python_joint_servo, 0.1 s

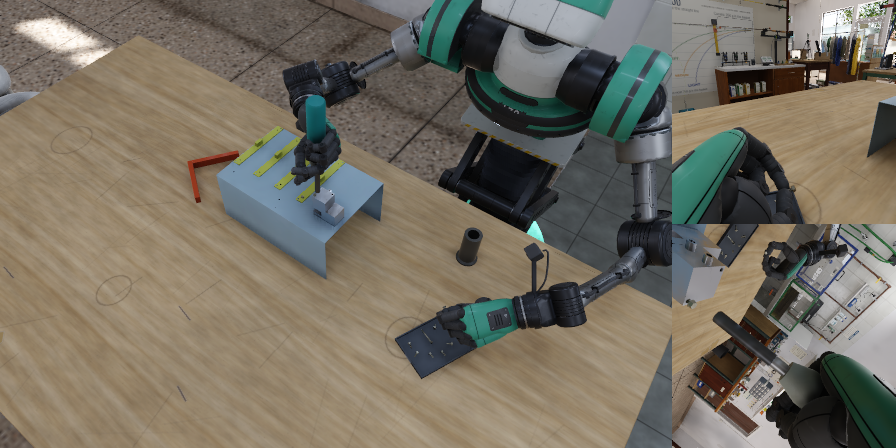R joints 56 43 -13 106 82 -54 -110, 657 -190 315, 98 15 -10, -17 97 -15, 0, tips 16 49 120, 24 46 124, 5 37 119, -10 39 74, -22 37 71. L joints 42 33 -18 93 81 -56 1, 613 112 88, -1 -70 -71, -90 32 -30, 0, tips 18 -39 106, 19 -51 108, 7 -44 67, -10 -42 59, -22 -40 54. Torso joints 156. Base. Camera 1146 260 1013, -50 -38 -78, -60 80 -1
right.servo_j([0.969, 0.746, -0.226, 1.855, 1.426, -0.945, -1.925])
right.gripper.move(0.000)
right.move_thumb(0.016, 0.049, 0.120)
right.move_index(0.024, 0.046, 0.124)
right.move_middle(0.005, 0.037, 0.119)
right.move_ring(-0.010, 0.039, 0.074)
right.move_little(-0.022, 0.037, 0.071)
left.servo_j([0.733, 0.576, -0.318, 1.629, 1.421, -0.971, 0.013])
left.gripper.move(0.000)
left.move_thumb(0.018, -0.039, 0.106)
left.move_index(0.019, -0.051, 0.108)
left.move_middle(0.007, -0.044, 0.067)
left.move_ring(-0.010, -0.042, 0.059)
left.move_little(-0.022, -0.040, 0.054)
torso.move(0.156)
base.move(0.000, 0.000, 0.000)

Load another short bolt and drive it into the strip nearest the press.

right.servo_j([1.010, 0.723, -0.299, 1.924, 1.264, -0.931, -1.747])
right.move_thumb(0.030, 0.077, 0.103)
right.move_index(0.014, 0.021, 0.109)
right.move_middle(0.004, 0.032, 0.114)
right.move_ring(-0.010, 0.040, 0.066)
right.move_little(-0.021, 0.039, 0.060)
left.servo_j([0.647, 0.537, -0.230, 1.666, 1.581, -0.959, -0.016])
left.move_thumb(0.018, -0.040, 0.106)
left.move_index(0.020, -0.048, 0.106)
left.move_ring(-0.011, -0.042, 0.059)
left.move_little(-0.021, -0.040, 0.053)
